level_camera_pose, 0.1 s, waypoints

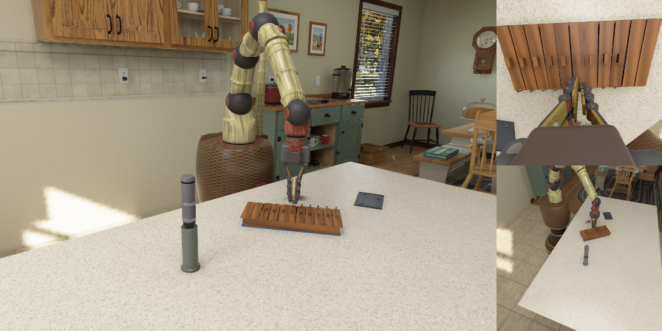R 158 408 1090, 0 100 0, -98 0 18, 4. Base. Camera 474, 0 27 96, 100 -2 0
R539602522500600500402500518004 B500500500

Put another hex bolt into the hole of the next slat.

R539603523502600501402502518002
